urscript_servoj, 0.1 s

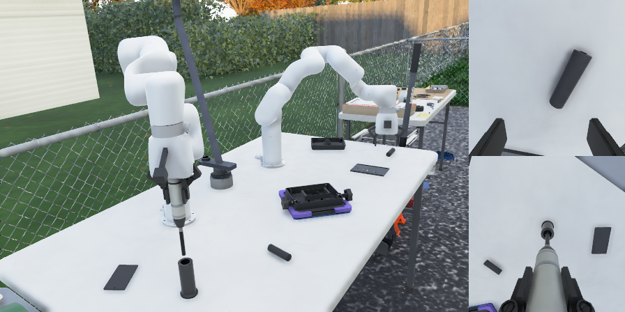R joints -28 -10 -13 116 -2 72 20, 382 -618 295, 1 0 -100, -87 -50 -1, 33. L joints -15 34 -30 102 30 54 51, 502 672 67, 5 -13 -99, 93 36 0, 89. Camera 1039 -1213 677, -59 74 -32, 80 60 -7
servoj([-0.4904, -0.1704, -0.2249, 2.0297, -0.0316, 1.2635, 0.3438]) # right
rq_move(160) # right
servoj([-0.2570, 0.5944, -0.5211, 1.7814, 0.5247, 0.9468, 0.8974]) # left
rq_move(0) # left

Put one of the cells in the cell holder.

servoj([-0.4903, -0.1716, -0.2245, 2.0278, -0.0324, 1.2656, 0.3445]) # right
rq_move(255) # right
servoj([-0.2556, 0.6040, -0.5437, 1.7839, 0.5962, 0.9273, 1.0745]) # left
